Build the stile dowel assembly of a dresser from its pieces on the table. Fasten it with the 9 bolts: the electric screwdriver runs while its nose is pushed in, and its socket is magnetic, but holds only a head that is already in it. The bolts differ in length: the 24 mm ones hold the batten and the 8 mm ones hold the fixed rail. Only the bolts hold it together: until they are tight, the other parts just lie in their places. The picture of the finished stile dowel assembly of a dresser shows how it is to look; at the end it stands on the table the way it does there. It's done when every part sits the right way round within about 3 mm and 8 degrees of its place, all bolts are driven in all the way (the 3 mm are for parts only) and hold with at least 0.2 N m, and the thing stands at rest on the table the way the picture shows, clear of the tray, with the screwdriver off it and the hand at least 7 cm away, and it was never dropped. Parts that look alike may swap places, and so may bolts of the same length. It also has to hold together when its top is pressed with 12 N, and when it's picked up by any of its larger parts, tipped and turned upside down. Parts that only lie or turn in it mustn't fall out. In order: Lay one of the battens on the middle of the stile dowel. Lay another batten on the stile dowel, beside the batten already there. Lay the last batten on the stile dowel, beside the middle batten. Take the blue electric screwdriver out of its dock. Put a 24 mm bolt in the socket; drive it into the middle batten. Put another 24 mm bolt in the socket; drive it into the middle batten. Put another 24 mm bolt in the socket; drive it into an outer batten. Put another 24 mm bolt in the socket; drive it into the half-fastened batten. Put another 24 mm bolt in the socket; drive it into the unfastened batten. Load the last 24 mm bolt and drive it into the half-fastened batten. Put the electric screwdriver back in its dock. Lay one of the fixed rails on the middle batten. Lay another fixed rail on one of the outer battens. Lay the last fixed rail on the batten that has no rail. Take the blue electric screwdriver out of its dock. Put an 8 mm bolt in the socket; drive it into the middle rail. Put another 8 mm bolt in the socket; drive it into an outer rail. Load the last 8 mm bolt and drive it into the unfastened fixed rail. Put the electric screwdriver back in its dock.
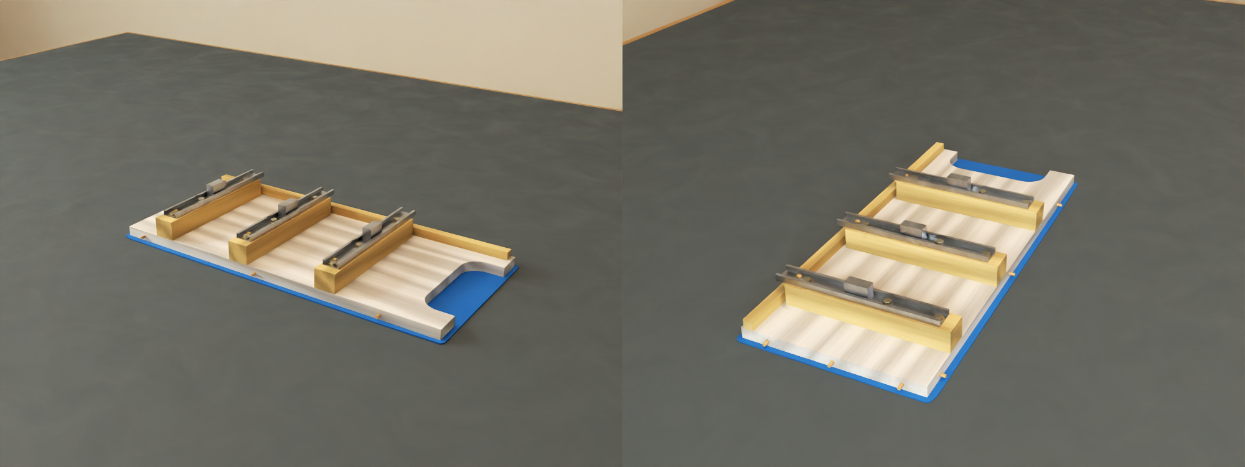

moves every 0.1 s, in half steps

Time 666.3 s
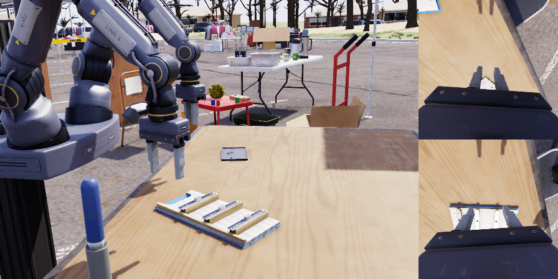C516 R469581461500600501419500559065e416468478 L480580578500600500439500580026e432460591

R461450413498490501500
R461452416498490501500
R458454412500490500500
R461456416500490500500
R462458417498490501500
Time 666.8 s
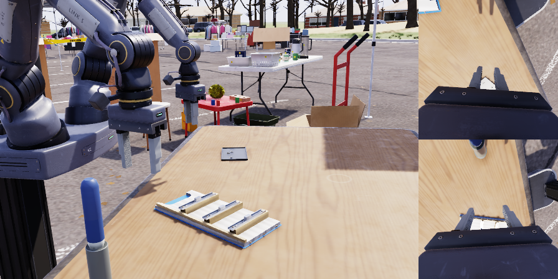C516 R459569438500600501414499551065e404465470 L480580578500600500439500580026e432460591

R462458420498490501500
R459458420500490500500
R456456417500490500500
R456456417500490500500
R462460423498490501500
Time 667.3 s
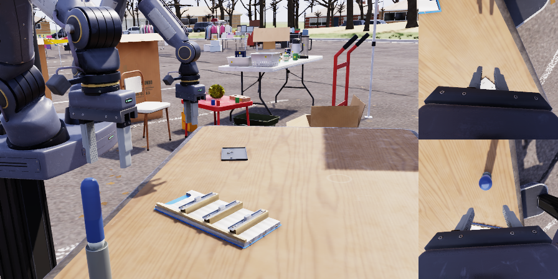C516 R449559417499600501410499543065e397466465 L480580578500600500439500580026e432460591

R465462430498492501500
R475470448500494500500
R483480467500496500500
R492490484
hold
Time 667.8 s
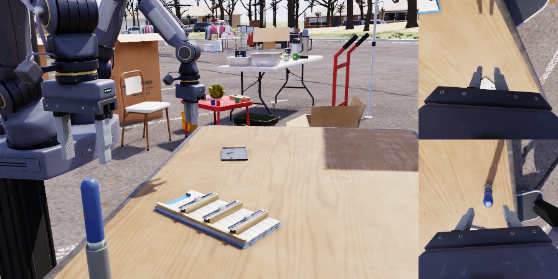C516 R444554406499600501408499539065e396467461 L480580578500600500439500580026e432460591

hold
hold
hold
hold
hold
hold
R497496503
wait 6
R500500503
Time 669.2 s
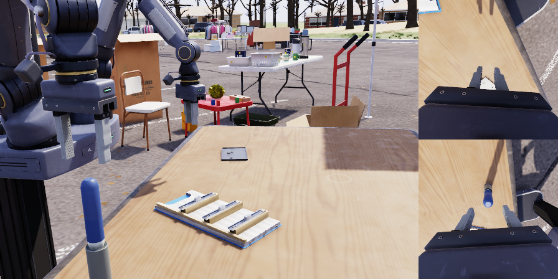C516 R444554406499600501408499539065e396467461 L480580578500600500439500580026e432460591

R500508503
R500520503
R498538501502500499500e518512493
R498552501
R497562503502500499500
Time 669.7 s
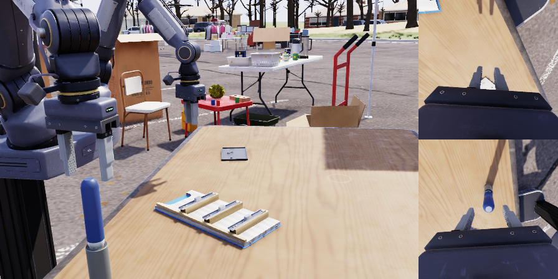C516 R444563406499600502408499539065e398469460 L480580578500600500439500580026e432460591

R497566503
R497568503
R498568501
R500556503
R500544503
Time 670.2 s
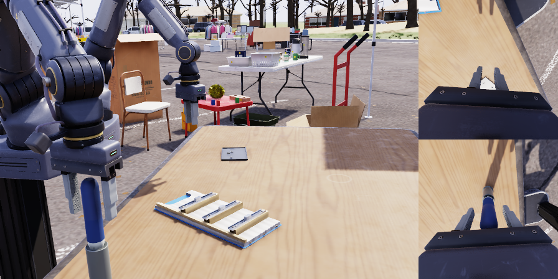C516 R444578407499600502408498539065e403475455 L480580578500600500439500580026e432460591

R497528503
R497518503
R498508501
R498504501
hold
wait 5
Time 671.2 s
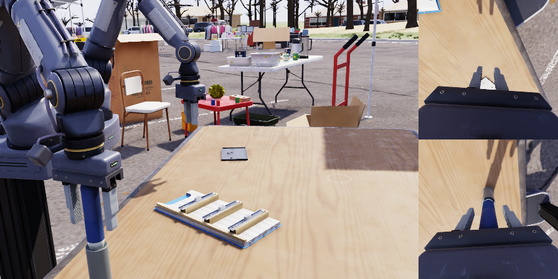C516 R444583406500600502408499539065e404477454 L480580578500600500439500580026e432460591

R498500504500500500460
R498500504500500500460
R498500504500500500460
hold
R498500501500500500460
R498500501500500500460
